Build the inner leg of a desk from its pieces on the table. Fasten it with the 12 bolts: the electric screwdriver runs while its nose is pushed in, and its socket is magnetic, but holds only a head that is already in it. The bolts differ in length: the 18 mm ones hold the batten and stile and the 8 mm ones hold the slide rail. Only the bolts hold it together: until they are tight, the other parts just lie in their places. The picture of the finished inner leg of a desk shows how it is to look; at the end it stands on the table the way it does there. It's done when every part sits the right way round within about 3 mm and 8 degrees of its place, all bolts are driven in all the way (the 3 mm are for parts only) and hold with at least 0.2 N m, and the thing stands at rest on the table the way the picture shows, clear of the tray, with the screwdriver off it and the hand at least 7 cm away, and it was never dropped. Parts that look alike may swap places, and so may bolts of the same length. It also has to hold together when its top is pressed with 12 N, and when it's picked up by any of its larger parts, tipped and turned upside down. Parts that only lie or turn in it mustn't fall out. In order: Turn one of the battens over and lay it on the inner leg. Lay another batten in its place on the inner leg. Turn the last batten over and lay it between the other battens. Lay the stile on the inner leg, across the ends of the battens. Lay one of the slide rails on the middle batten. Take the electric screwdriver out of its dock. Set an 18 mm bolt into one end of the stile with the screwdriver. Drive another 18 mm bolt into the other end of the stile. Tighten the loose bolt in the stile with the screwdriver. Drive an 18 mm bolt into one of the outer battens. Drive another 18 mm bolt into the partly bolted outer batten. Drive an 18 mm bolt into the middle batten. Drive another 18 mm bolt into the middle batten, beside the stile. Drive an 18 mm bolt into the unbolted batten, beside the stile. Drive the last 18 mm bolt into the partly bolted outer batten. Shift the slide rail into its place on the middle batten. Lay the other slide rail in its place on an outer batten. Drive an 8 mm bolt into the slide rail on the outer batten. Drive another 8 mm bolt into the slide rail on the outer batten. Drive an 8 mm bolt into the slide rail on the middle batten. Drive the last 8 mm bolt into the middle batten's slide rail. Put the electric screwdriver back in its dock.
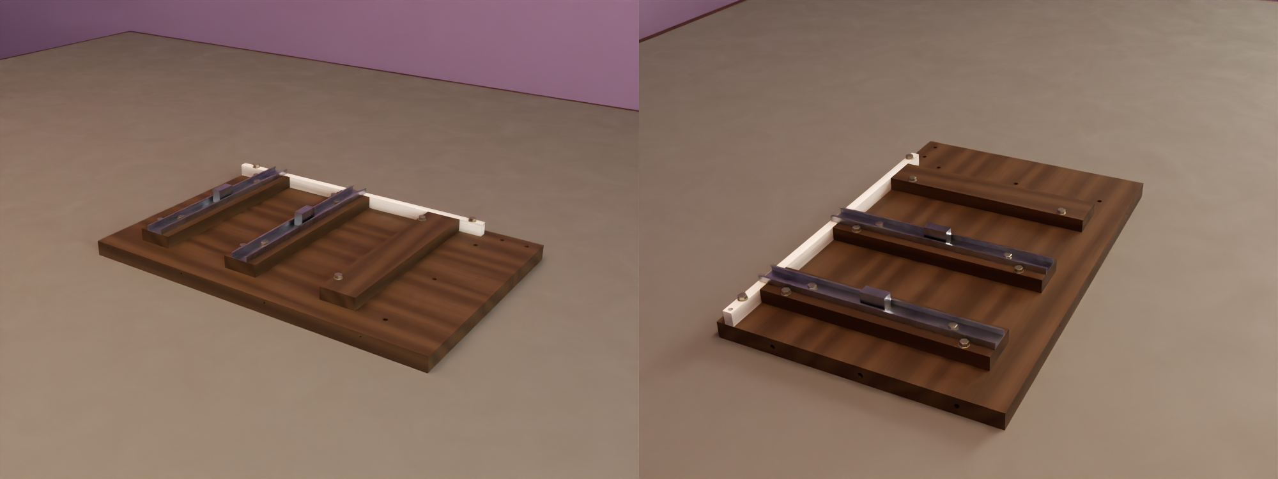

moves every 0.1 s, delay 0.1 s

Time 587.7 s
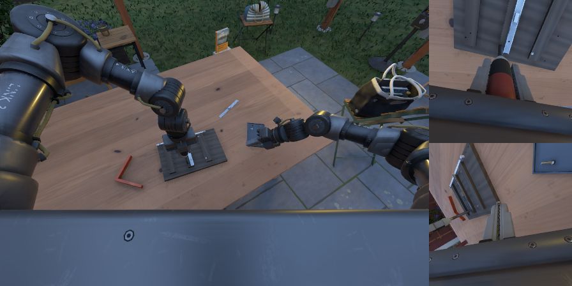C560 R539669339429569512570571507002e629595292 L470656322499600500594501535032e422550327 E500560

R495492487522484509500 L500504499
R496492487523485509500
R495492486524486509500
R495492487524488509500
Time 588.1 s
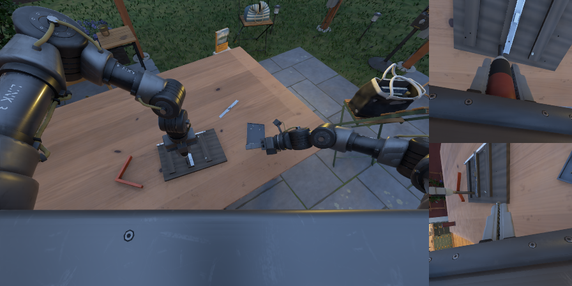C560 R537666333417555513554571546002e633596286 L470657322499600500594501535032e422551327 E500560

R495491487525489509500
R495491486525489508500 L500504500
R496492486526490508500
R496492487526492509500
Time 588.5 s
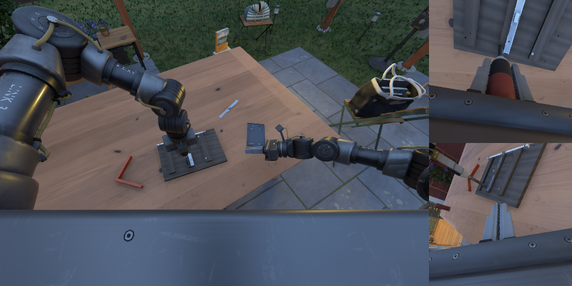C560 R535662327409538515535553577002e636598280 L470657322499600500594501535032e422551327 E500560

R496492487526493508500
R496492487525494507500
R496493489521496507500
R497494491517497506500 L500504500
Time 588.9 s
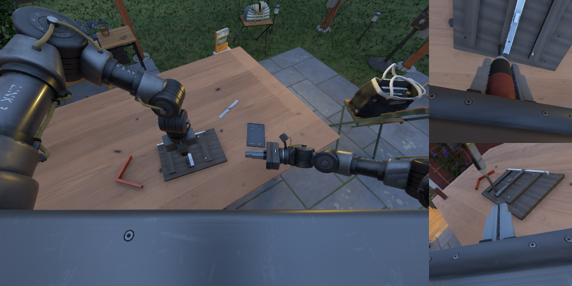C560 R533659321403521516520522595002e637601275 L470657322499600500594501535032e422551327 E500560

R498495493515498505500
R498496495511499503500
R499498497506500502500
hold
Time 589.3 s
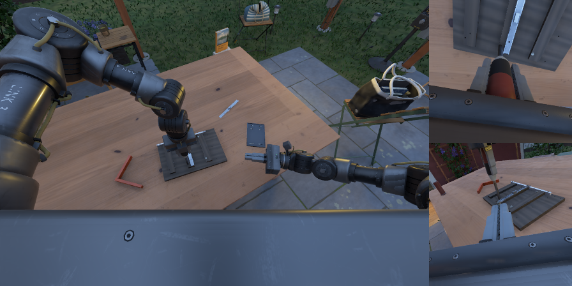C560 R532656318402510516517501599002e636604273 L470658322499600500594501535032e422551327 E500560

hold
hold
hold
L500504500
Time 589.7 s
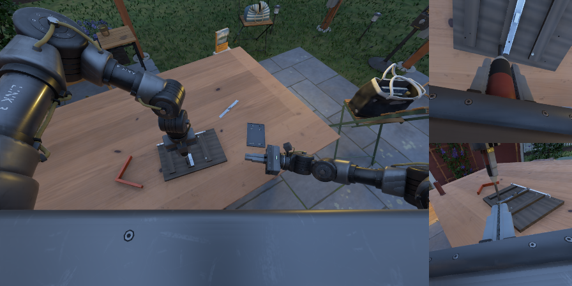C560 R532656318402509517517500599002e636604273 L470658322499600500594501535032e422551327 E500560

hold
hold
hold
L500504500
